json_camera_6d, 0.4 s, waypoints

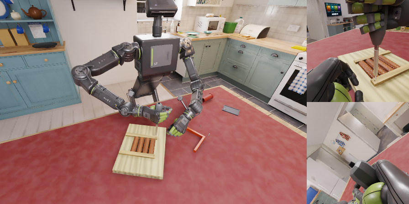R 80 33 736, 90 -24 36, 43 52 -74, 0, tips 16 47 120, 17 59 122, 6 43 78, -10 38 74, -22 36 71. L 80 174 826, -66 62 43, 26 -34 90, 2, tips 18 -34 106, 18 -60 108, 7 -43 74, -10 -40 66, -22 -39 59. Base. Camera 681, 3 -81 -58
{"right": {"position": [0.080, 0.033, 0.736], "rotation": [0.007, -0.821, -0.571, 0.433, 0.517, -0.738], "gripper": 0.000, "thumb": [0.016, 0.047, 0.120], "index": [0.017, 0.059, 0.122], "middle": [0.006, 0.043, 0.078], "ring": [-0.010, 0.038, 0.074], "little": [-0.022, 0.036, 0.071]}, "left": {"position": [0.080, 0.174, 0.826], "rotation": [-0.704, -0.707, -0.064, 0.263, -0.344, 0.901], "gripper": 0.002, "thumb": [0.018, -0.034, 0.106], "index": [0.018, -0.060, 0.108], "middle": [0.007, -0.043, 0.074], "ring": [-0.010, -0.040, 0.066], "little": [-0.022, -0.039, 0.059]}, "base": [0.000, 0.000, 0.000]}

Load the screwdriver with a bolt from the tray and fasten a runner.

{"right": {"position": [0.080, 0.037, 0.739], "rotation": [0.013, -0.823, -0.569, 0.434, 0.517, -0.738], "gripper": 0.000, "thumb": [0.017, 0.055, 0.117], "index": [0.017, 0.057, 0.121], "middle": [0.006, 0.042, 0.073], "ring": [-0.010, 0.041, 0.065], "little": [-0.021, 0.039, 0.060]}, "left": {"position": [0.080, 0.174, 0.826], "rotation": [-0.704, -0.707, -0.065, 0.264, -0.345, 0.901], "gripper": 0.002, "thumb": [0.018, -0.034, 0.106], "index": [0.018, -0.061, 0.107], "middle": [0.007, -0.043, 0.074], "ring": [-0.010, -0.041, 0.066], "little": [-0.022, -0.039, 0.059]}, "base": [0.000, 0.001, 0.000]}
